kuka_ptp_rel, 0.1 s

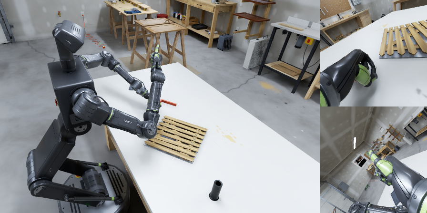R joints 51 13 -36 101 77 -33 65, 493 107 438, -26 96 11, 96 24 15, 0, tips 67 94 79, 22 35 66, 6 32 58, -12 29 54, -27 35 68. L joints 76 37 -110 93 36 -15 74, 524 46 30, -1 -40 -92, -88 44 -18, 0, tips 18 -40 106, 19 -53 108, 6 -44 69, -10 -41 61, -21 -40 55. Torso joints 396. Base. Camera -54 -1002 942, 41 70 -59, 88 -48 4

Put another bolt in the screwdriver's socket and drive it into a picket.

R: GRIP(0.2)
L: PTP_REL {A1 0.26, A2 -1.66, A3 0.07, A4 0.43, A5 -0.67, A6 -5.73, A7 0.68}
